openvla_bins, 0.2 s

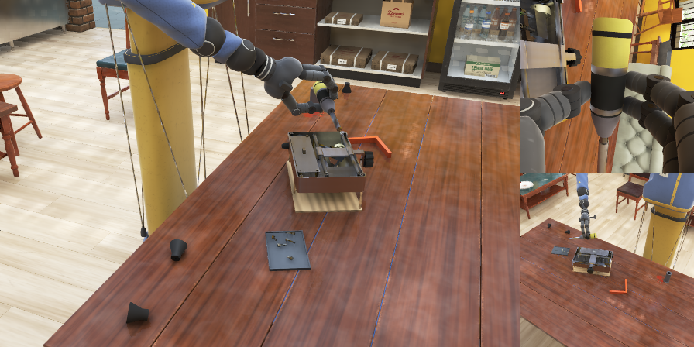R 165 -195 1318, 81 32 49, 56 -68 -47, 31, tips 0 -27 177, 15 27 178, -15 26 178. Base. Camera 757, 1 -87 -48

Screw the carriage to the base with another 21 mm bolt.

134 121 137 153 142 132 27 128 128 128 128 128 128 128 128 128 128 128 128
